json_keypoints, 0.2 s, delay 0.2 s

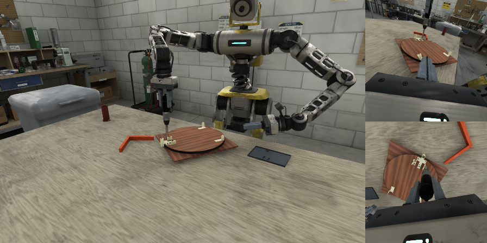R 525 -196 201, 2 0 -100, 0 -100 0, 30. L 390 131 98, 31 -94 -15, -95 -31 0, 2. Base. Camera 1280 328 481, -80 -47 -37, -49 87 -4
{"right": {"points": [523.3, -195.8, 320.6, 525.2, -171.4, 200.5, 525.3, -220.9, 200.7]}, "left": {"points": [353.2, 243.3, 116.6, 380.0, 127.3, 98.5, 400.6, 134.0, 98.5]}, "base": [0.0, 0.0, 0.000]}

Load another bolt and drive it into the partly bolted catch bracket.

{"right": {"points": [522.2, -198.4, 311.4, 523.8, -185.4, 191.7, 523.9, -205.4, 191.2]}, "left": {"points": [352.7, 243.4, 117.1, 380.3, 127.6, 98.8, 399.3, 133.9, 98.8]}}
